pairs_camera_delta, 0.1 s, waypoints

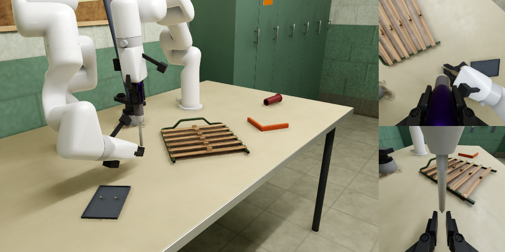R -176 82 1021, 50 12 86, 84 19 -51, 15. L -164 -98 976, 9 93 36, -17 37 -91, 36. Camera 512, -2 -93 -37

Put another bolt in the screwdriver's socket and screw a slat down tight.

R: position x=-8 y=-1 z=-16 rotation rx=+0.1 ry=+0.3 rz=+0.3 | L: position x=+1 y=-11 z=+0 rotation rx=+0.5 ry=-0.1 rz=+0.1 grip=-36
